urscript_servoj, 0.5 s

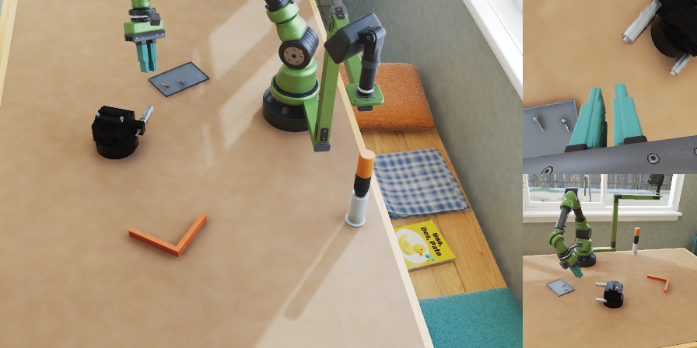R joints 26 27 4 100 0 81 0, 385 -70 124, -5 45 -89, 85 48 20, 13. Camera 364 1585 1354, -13 -70 -70, -99 14 4
servoj([0.4623, 0.4658, 0.0731, 1.7460, 0.0066, 1.4147, 0.0071])
rq_move(219)

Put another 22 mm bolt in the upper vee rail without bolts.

servoj([0.3331, 0.3905, -0.0238, 2.0798, -0.1581, 0.7903, 0.1761])
